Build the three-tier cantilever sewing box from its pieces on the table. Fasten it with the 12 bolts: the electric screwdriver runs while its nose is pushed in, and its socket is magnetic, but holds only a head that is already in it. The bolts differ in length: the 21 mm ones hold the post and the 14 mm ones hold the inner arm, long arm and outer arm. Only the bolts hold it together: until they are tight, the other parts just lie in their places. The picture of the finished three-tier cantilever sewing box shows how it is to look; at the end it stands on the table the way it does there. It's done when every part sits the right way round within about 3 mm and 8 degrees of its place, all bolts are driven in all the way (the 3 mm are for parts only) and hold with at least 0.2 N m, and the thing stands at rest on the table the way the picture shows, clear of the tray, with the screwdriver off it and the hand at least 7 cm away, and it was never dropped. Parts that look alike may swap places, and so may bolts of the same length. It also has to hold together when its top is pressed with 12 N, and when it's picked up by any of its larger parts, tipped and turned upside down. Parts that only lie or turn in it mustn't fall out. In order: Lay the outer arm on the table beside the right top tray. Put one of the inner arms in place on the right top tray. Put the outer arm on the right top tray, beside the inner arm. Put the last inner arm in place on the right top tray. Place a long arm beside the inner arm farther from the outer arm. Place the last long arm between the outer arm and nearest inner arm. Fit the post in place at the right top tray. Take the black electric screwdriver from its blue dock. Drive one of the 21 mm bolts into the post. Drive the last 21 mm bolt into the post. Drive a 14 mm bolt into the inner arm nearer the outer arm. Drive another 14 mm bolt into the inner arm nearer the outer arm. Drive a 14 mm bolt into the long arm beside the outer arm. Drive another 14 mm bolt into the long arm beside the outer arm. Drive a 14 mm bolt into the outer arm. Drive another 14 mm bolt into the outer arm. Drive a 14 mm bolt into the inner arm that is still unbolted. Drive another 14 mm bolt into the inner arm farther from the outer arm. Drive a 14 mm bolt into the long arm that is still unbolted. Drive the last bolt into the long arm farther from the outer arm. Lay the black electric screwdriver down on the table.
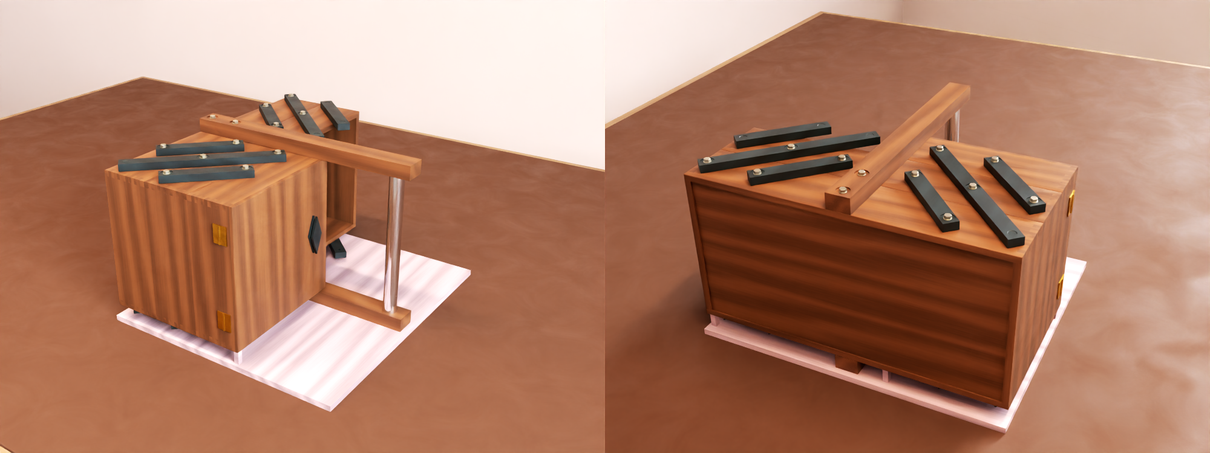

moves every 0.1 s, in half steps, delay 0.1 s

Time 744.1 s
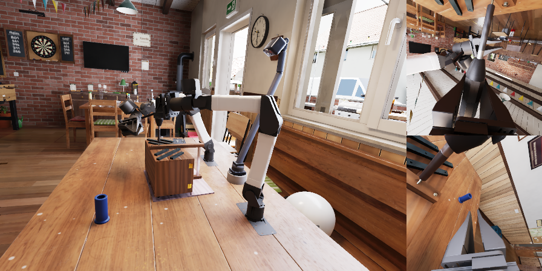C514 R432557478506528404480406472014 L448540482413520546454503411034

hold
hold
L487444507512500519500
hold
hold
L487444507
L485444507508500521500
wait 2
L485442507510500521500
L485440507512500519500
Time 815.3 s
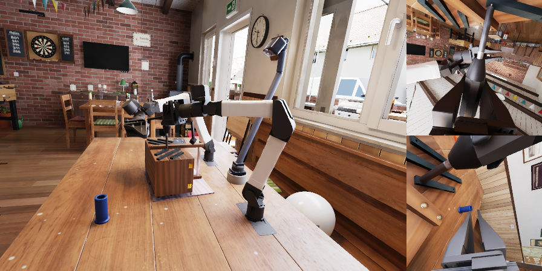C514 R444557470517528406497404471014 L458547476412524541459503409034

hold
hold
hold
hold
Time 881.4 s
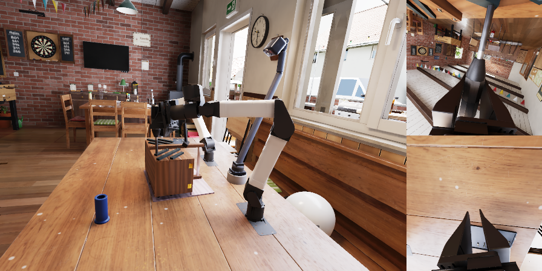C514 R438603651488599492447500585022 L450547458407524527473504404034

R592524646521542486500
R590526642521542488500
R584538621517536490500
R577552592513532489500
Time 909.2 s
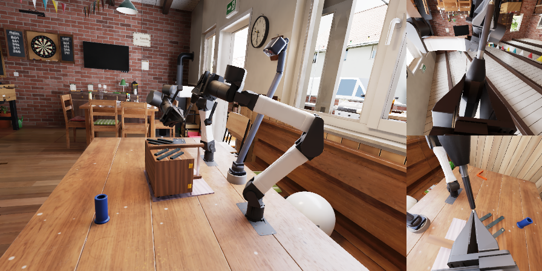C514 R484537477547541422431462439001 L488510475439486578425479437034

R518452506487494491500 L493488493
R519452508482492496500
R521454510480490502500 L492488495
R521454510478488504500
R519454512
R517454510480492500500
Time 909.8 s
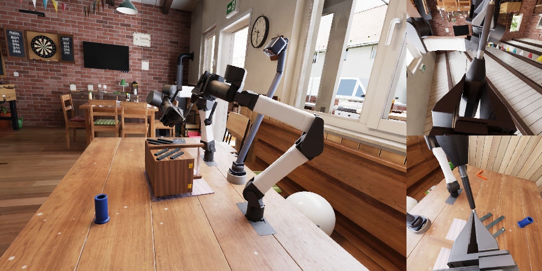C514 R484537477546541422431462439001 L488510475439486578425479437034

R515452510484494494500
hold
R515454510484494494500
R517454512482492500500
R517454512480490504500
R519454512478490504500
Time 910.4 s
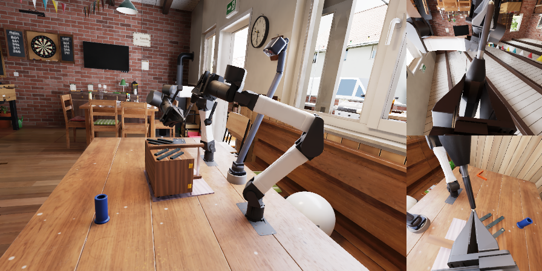C514 R484537477546541422431461439001 L488510475439486578425479437034

R517454512
R515454512482492498500
R515454510484494494500
R520452506485494492500
R524452504485492492500
R528454505484490494500
R527454507482490498500
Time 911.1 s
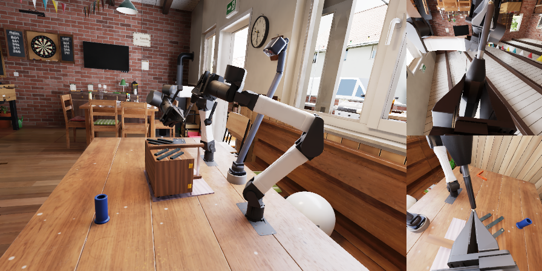C514 R484537477547541421432460439001 L487511475438487578425479437034

R527454507
R527454507482490496500
R528454505485490492500
R526454505487492491500
R521454506484492494500
R517454508482492496500
hold
hold
R517454508
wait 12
L490492495502496504500
R527440511478488496500 L486508495498494498500
R539424512473484493500 L479530494497494492500
R551408517467480491500 L472552495494492483500
R560392522459476488500 L468572495490492475500
R570380525455472487500 L462590496489490469500
R575370530451468485500 L462600494487490467500
R577370530 L465600492487490467500
L465600492
R575374532
R571378531455470487500 L467594493489490469500
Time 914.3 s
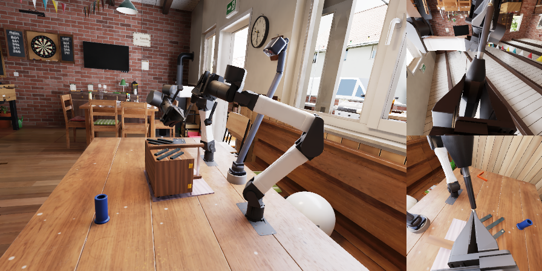C514 R485536477547540421432460439000 L487512476438488578425479437034

R552408523467478491500 L477552490494492483500
R529442513480488496500 L489504489500494500500
R513468507490494499500 L501470488505494513500
R500488502498500502500 L511446489506496521500
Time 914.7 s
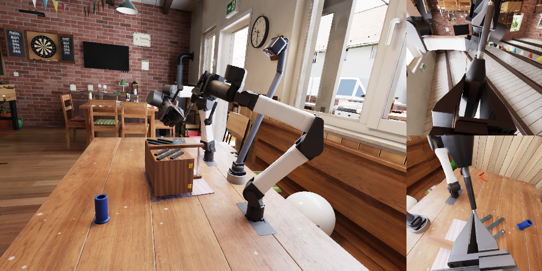C514 R485536477548540422432460438001 L488511475439486578425479437034

R494500499501504506500 L511440489508496525500
R488510499507506509500 L507436487508496525500
R488512499507508509500 L507436487
R488514499 L507436487
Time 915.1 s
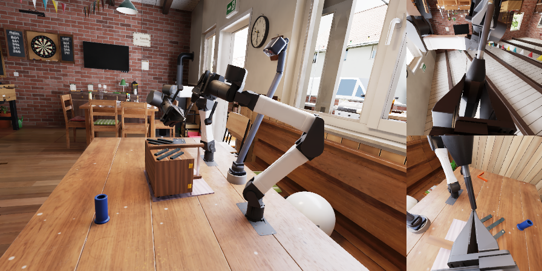C514 R484537477547541422432461438001 L488510475439485578425479437034

R490510499505506509500 L507436487506496525500
hold
hold
hold
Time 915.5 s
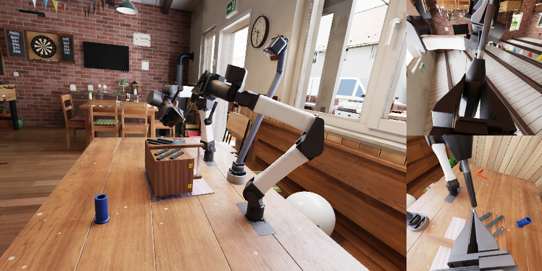C514 R484538477545544422432461438001 L488509474438484577426479436034

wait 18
R500496500500502500500 L513436493
R504486502497500494500 L515434495508500525500
R508480503495498489500 L518432498510500525500
R508478503495498487500 L518432500509502527500
R510474501493498487500 L518434500508502525500
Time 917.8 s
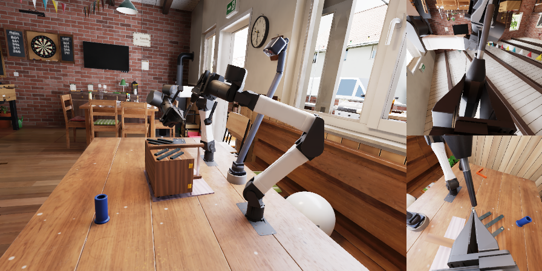C514 R483538477545543422431461439001 L488509474439484577425479437034

R512470501493496487500 L512444499508500521500
R514468501491496489500 L508452499506500519500
R516466504491496491500 L506460501504500517500
R514466503491496493500 L504464498505498515500
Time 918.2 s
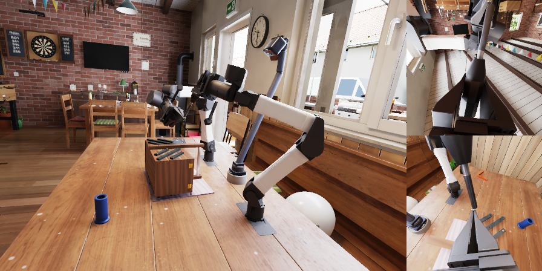C514 R484537477547540422431463439001 L488509475439485577425479437034

hold
R514470505490496495500
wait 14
R508474505492498495500 L504456496506498517500
R500486502499502494500 L509442493508498523500
R492494501503506492500 L513432489509498527500
R492494501505506492500
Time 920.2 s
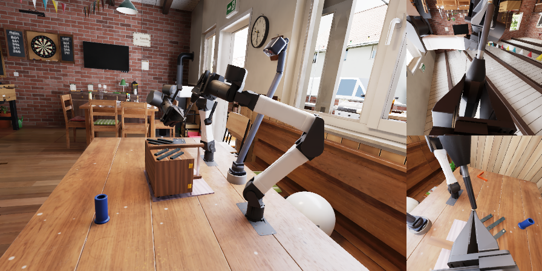C514 R484536477547540422430464439001 L488509475439484577425479437034

R494492499503506492500 L513434491508498525500
R498484502499502494500 L511444493506498523500
R502478502496500496500 L507450493506498521500
R506474503494498495500 L505458492504498517500
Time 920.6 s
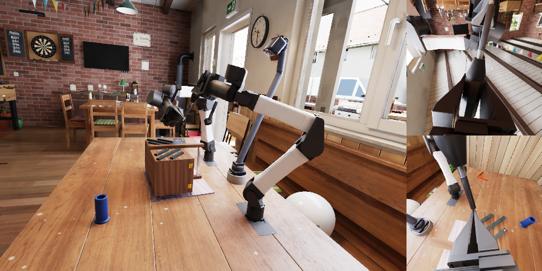C514 R484536477547540422428467439001 L488510474438485577426479437034

R508472503492498495500 L503462492
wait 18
R512472501494498495500 L501464492505496515500
R518472500494496495500 L499468492505496513500
R524464500488492495500 L497472492
R528458505484490494500 L497476492503496510500
R520460504486494495500 L495478493
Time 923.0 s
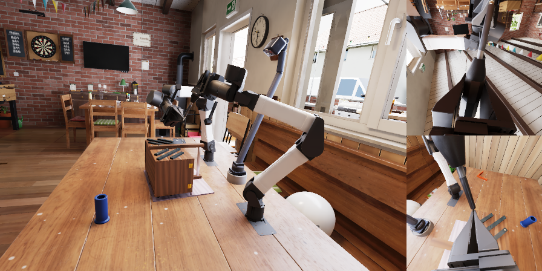C514 R484536476548540422428467439001 L488510474438485577426479437034

R512462505490498495500 L493482493503496508500
L491486493501496506500
R514458505488496495500 L491490493
R519452510482492496500
R523448512476488500500
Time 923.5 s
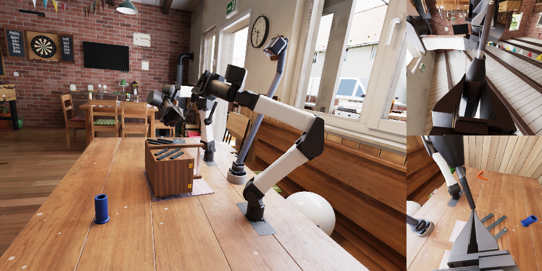C514 R484536476547540422427468440001 L488510474438485577426479436034

hold
R523450514
R517456512482492500500
R513460509486496499500
R511462509
R513460509
R517454512480492500500
R521450514476488502500
R521448514474488501500
R519450514
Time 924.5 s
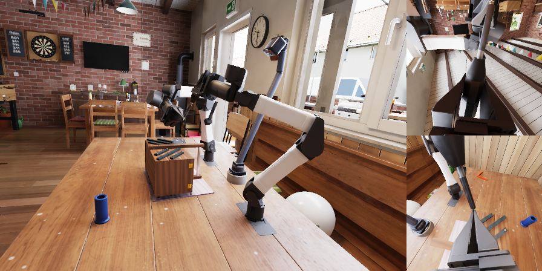C514 R484536477547540421427467440001 L488510474438485577426479437034

R515456512480492500500
R511462507486496499500
R516464506488496497500
R522462504488494497500
R527456507482490496500
R531450509478488496500
R531450511478486496500
hold
R527456507484490494500
R522460504488494495500
R518462506488494497500
R513462507486494501500
hold
R513462509
hold
R513462507
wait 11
L491490493502494504500
R521450508482492500500 L486502495500494500500
R531434511476488498500 L480524494497494494500
R543418514470484495500 L472546495493492485500
R552402519465478492500 L466568495492492477500
R562388524459474492500 L462586496491492471500
R570378527455472491500 L462598494489490467500
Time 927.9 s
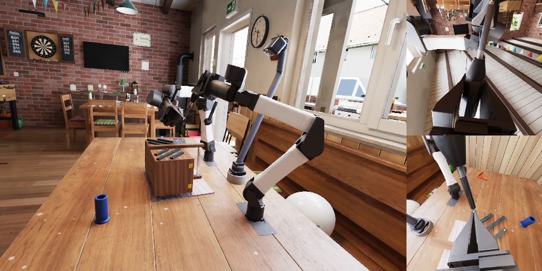C514 R484536476547540421428466440001 L487511475438486578425479437034

R571374529453470489500 L463600492489490467500
L463600492489490467500
hold
L465596490
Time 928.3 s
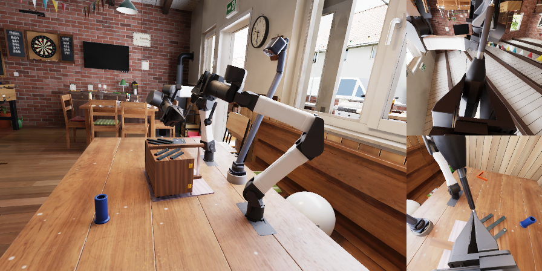C514 R484535476547539421428466440000 L487512475439487578425480437034

R558400526463476492500 L473562489492490479500
R534438518478486498500 L487512491498492496500
R517468512488494501500 L499474490503494510500
R503490506498498502500 L509446491506496521500
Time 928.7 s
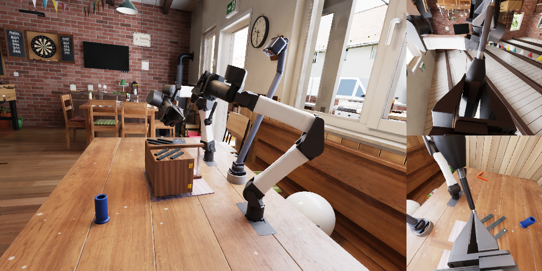C514 R484535477548539422428466439001 L487511475439485578425480437034

R496502504502502504500 L513434491506496525500
R492508501505504507500 L509434489505494527500
R490510501505506507500 L507432487505494527500
R492512499
R494510499505504507500 L507430487507494527500
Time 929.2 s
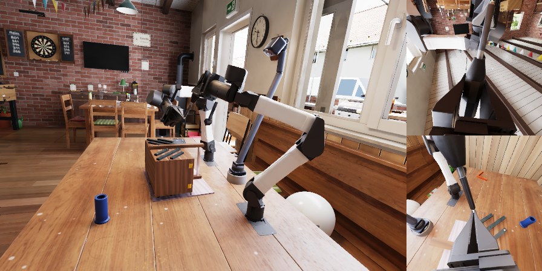C514 R483536477547541422428466439001 L488510474439484578425479437034

hold
R496504500
hold
hold
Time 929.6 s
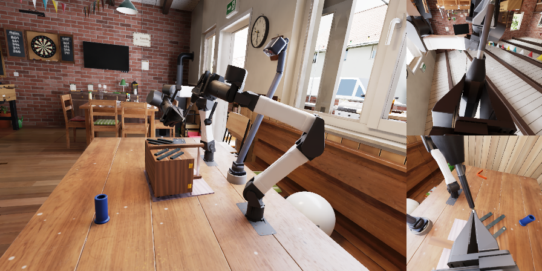C514 R483537477546542422428466439001 L488510474439484577425479437034

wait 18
R502498500500500502500 L509432491
R508494499498498500500 L513434493507498527500
R512494499498496500500
R512492499
R514488499496496500500 L509442493508498523500
R518482502494494499500 L505450492506496521500
R520476502492492499500 L503458492506496517500
R520472502490492497500 L501464494505496515500
R520470504 L499466494
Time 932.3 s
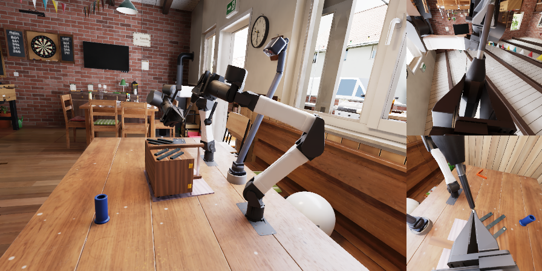C514 R484537476547542422428466439001 L488510474439484578425479437034

hold
R516474504490494499500
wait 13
R518472504 L499466494505496515500
R520468504488492499500 L499468494
R523462506486490497500 L496472496503496512500
R527458507482488496500 L494474495503496510500
R521460506486492497500 L494478495
R514462505488496497500 L493482493503496508500
R512462505 L490484495501494506500
R511460507 L490488495
R515454510482492496500
R521448512478490498500 L488488495
R523446514476488500500
hold
R517452512480490500500
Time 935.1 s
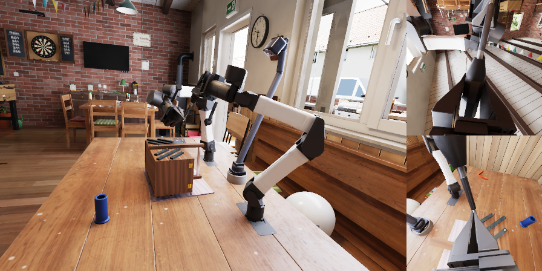C514 R484536476547541422429465439001 L488510474439485578425479437034

R511458509486494499500
R509460509488496499500
hold
R515454510482492498500
R519450512476488500500
R521448514474488501500
hold
R515454512480492500500
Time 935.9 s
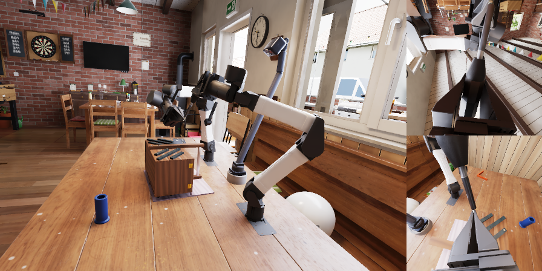C514 R484536477547541422429464439001 L488510474439485578425479437034

R511460509486496499500
R514462505488496497500
R520460504488494495500
R526454505484492494500
R529448507480488494500
R531448509479488494500
R531448507
R528454505484490494500
R524460502489494493500
R518460504488494497500
R514462505486496499500
R513462507486494501500
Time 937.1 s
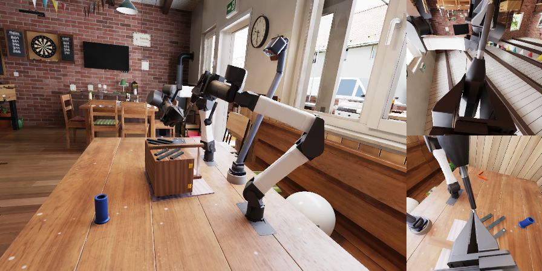C514 R484536477547541422430464439001 L488510474439485578425479437034

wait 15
R514466503490496497500 L493480493503496508500
R514472499497498494500 L497470494503496512500
R520468498495496491500 L499468494
R526460501489492491500 L498472496
R524460502489494493500 L496476496503496510500
R516464504491498493500 L494480495503496508500
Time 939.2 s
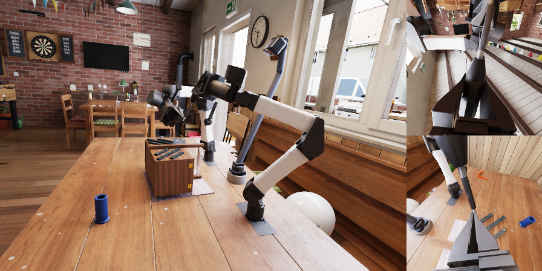C514 R484536476547541422429466439001 L488510474439485578425479437034

R514464503493498493500 L493484493501496506500
R516462506491498493500 L493488493
R519456508484494496500
R525450513478490498500 L492488495
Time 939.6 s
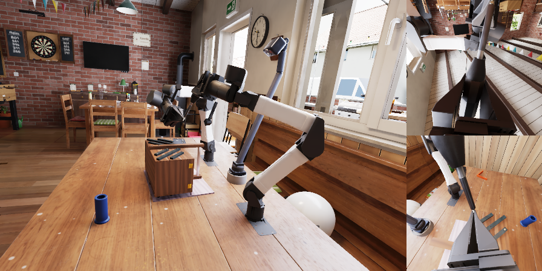C514 R484536476547541422427468439001 L488510474439485578425479437034

R527448513476488500500
R527450515476486502500
R521454512480490502500
R515460510484494500500
R513462509488496499500
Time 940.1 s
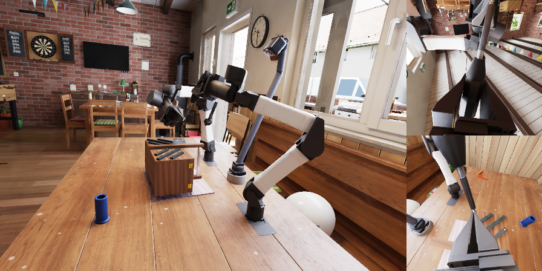C514 R484536477547541422428466439001 L488510474439485578425479437034

hold
R515458510484494500500
R519452514478490502500
R521450514476488502500
R521450514474488503500
R519454512480490502500
R513460509486494501500
R514462505488496497500
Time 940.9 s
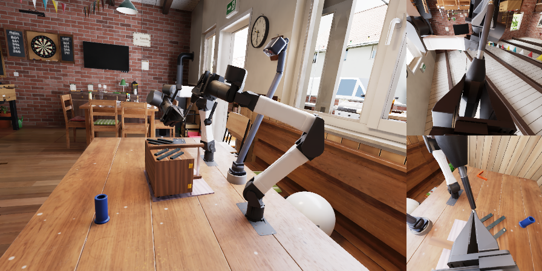C514 R484536477547541422429465439001 L488510474439485578425479437034

R520462502
R524456502486492495500
R530450505480488496500
R531448507478486496500
R533448507
R530452505482488496500
R526460501488492495500
R522462502488494497500
R516464506488494501500
R516464506486494503500
hold
R516464506
hold
hold
hold
hold
R516464506
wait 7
R521456506484492500500 L488498495500494502500
R531440509478488498500 L482520494499494494500
R543424512470484495500 L474542495495492487500
R553408515464480494500 L468564495492492479500
R562394520459476492500 L464582494491492473500
R572382525455472491500 L462596494489490467500
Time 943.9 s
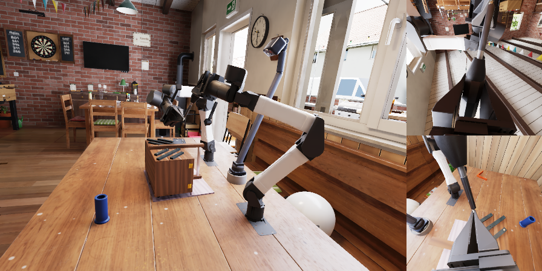C514 R484536476547540421429465439001 L487511475439486578425479437034

R576376528453470489500 L465600492489490465500
R575376530 L467598493
L467598493
R571378531455470489500
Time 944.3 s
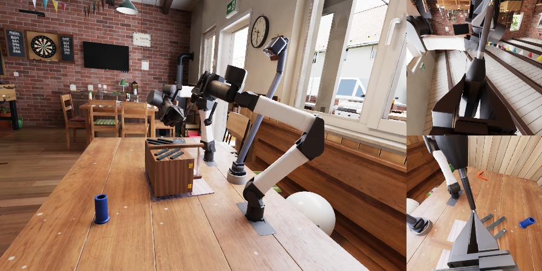C514 R485535476547540421429464439001 L487512475439486578425480437034

R560396526461476492500 L473574491490490475500
R537432516474484495500 L485526492497492494500
R517464508488494499500 L499484494501494508500
R504488504496500502500 L507456495504496519500
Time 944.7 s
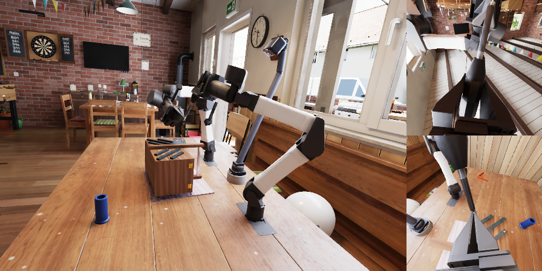C514 R485535476548540422429465439001 L488511475439485578425480437034

R496502502502504504500 L509440493506496525500
R492508501506506505500 L503438490506494525500
R490512501507506507500 L503434488505494527500
R490512499507506507500 L505432486
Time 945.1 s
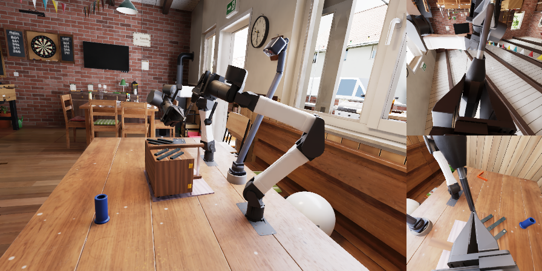C514 R484536476547541422429465439001 L488510475440484578425479437034

R492510499
L509432487507494527500
hold
hold
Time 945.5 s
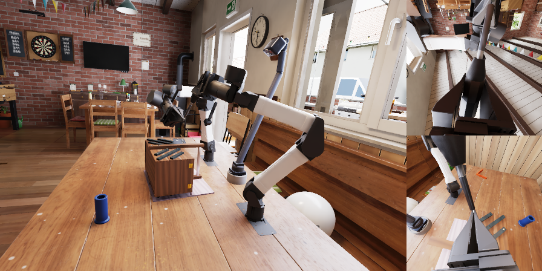C514 R484538476545543422429465439001 L488510474439484578425479437034

hold
L509432487
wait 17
R500496502498500504500 L511432491
R504488504491496505500 L513432493508498525500
R503486506487494505500
R503486506487492507500 L511434491
R505480507485492505500 L509440491508496523500
R509476509486492503500 L507450491506496521500
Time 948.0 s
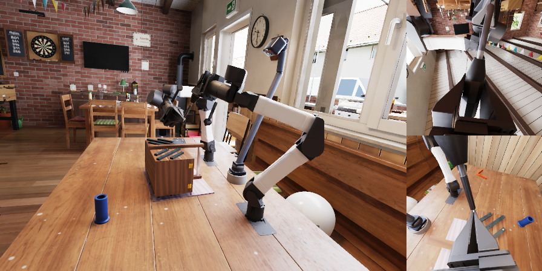C514 R484537476546542422430462439001 L488510474439484578425479437034

R509472507486494501500 L503456492506496517500
R511470507486494499500 L501462492505496515500
L499464494
hold
R509472507
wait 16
R509472507490496497500 L499466494
R508470505493498491500 L499466494505496513500
R514468503491496493500 L499470494
R522466502488494495500 L497474494503496510500
R520462504489494493500 L497478494
R514460505489496491500 L495482493503496508500
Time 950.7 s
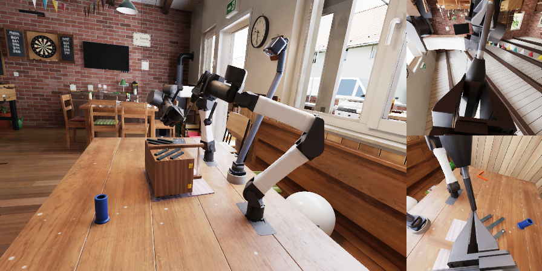C514 R485536476547541422431462439001 L488510474439484578425479437034

R511458507489498491500 L493484493501496506500
R511454509487496491500 L491488493
R515454510484494494500
R517456512480492500500
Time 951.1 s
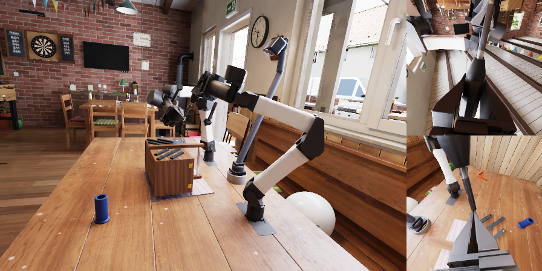C514 R484536476547541422430463439001 L488510474439484578425479437034

R519456512480490504500
hold
R517456512480492502500
R515454512482494496500
R513454511484496494500
R513454511
R513454513482494498500
R515456514480492504500
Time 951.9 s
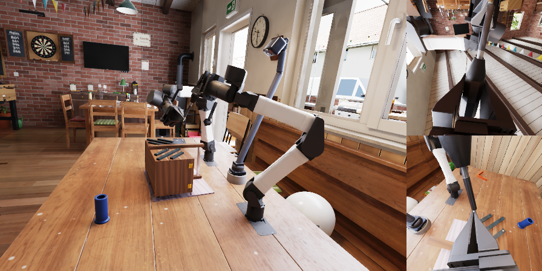C514 R484536477546541421430463439001 L488510474439484578425479437034

R515456514477490506500
R515456514 L492486495501496506500
R513456511480492504500
R513456509482494498500
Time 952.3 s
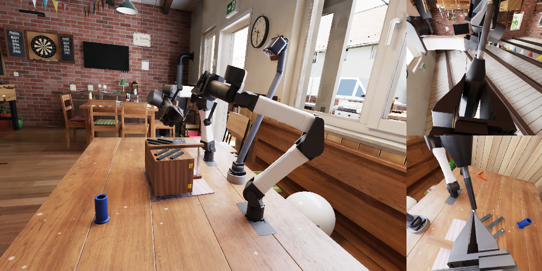C514 R484536477546541421431461439001 L488510474439484578425479437034

R517454508484494494500
R522454504487494493500 L494486495
R526456505484492494500
R525456507482490498500
R525456507
hold
R526456505484490496500
R526454505487492493500
R521454506
R515456508484492496500
R515456510482492498500
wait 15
R518458506486494495500 L495482493
R518464500493498487500 L499472494503496510500
R518466498495498485500 L499468494505496513500
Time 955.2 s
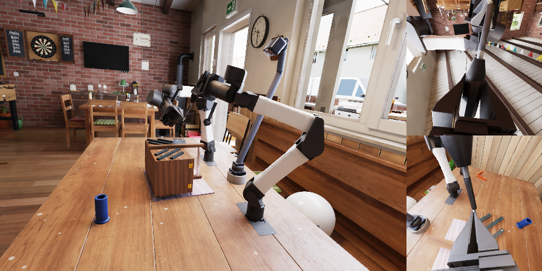C514 R484536477546541421431461439001 L488510474439484578425479437034

R522466498493496489500 L499470494503496512500
R522464500 L497474494503496510500
R518462504489494493500 L495478493
R516458506489496491500 L495482493501496508500
